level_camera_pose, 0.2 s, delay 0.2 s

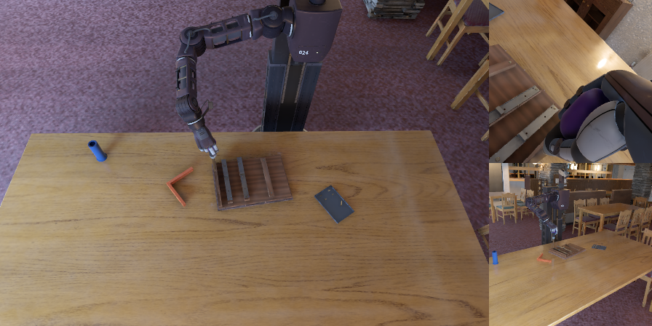R -104 971 662, 18 98 7, 43 -1 -90, 21, tips 13 22 104, 20 53 105, 6 57 104, -8 36 47, -18 35 43. Base. Camera 1180, 1 85 52, 100 -2 0
R474743415518598507543499410021t500500500i500500500m500500500r500500500l500500500 B500500500

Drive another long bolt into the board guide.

R474743415518598507543499410007t501517495i499495499m500488495r500499500l500499500
